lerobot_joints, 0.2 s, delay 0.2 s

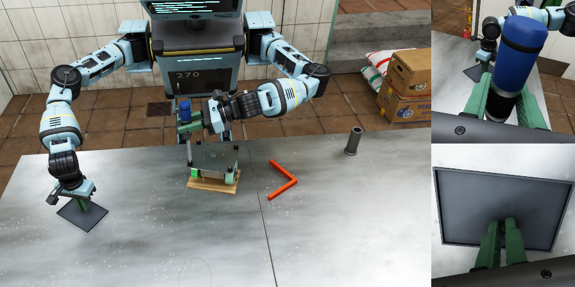R joints 129 42 -121 60 108 -70 -151, 632 -424 15, 0 0 -100, -28 -96 0, 8. L joints 120 28 -81 89 -42 36 -52, 569 -67 286, 3 -97 -25, -100 -3 0, 31. Torso joints 330. Base. Camera 1383 -7 948, -74 3 -67, 7 100 -3
{"right_j1.pos": 129.2, "right_j2.pos": 42.4, "right_j3.pos": -121.4, "right_j4.pos": 59.5, "right_j5.pos": 108.5, "right_j6.pos": -70.1, "right_j7.pos": -151.0, "right_grip.pos": 8, "left_j1.pos": 119.9, "left_j2.pos": 28.4, "left_j3.pos": -80.5, "left_j4.pos": 89.1, "left_j5.pos": -42.4, "left_j6.pos": 36.0, "left_j7.pos": -52.4, "left_grip.pos": 28, "t1.pos": 330.3, "forward.pos": 0.0, "left.pos": 0.0, "turn_left.pos": 0.0}

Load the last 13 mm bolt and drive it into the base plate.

{"right_j1.pos": 129.1, "right_j2.pos": 42.3, "right_j3.pos": -121.3, "right_j4.pos": 59.3, "right_j5.pos": 108.5, "right_j6.pos": -70.1, "right_j7.pos": -151.1, "right_grip.pos": 21, "left_j1.pos": 119.5, "left_j2.pos": 28.3, "left_j3.pos": -80.7, "left_j4.pos": 89.2, "left_j5.pos": -42.7, "left_j6.pos": 35.7, "left_j7.pos": -52.6, "left_grip.pos": 0, "t1.pos": 330.4, "forward.pos": 0.0, "left.pos": 0.0, "turn_left.pos": 0.0}
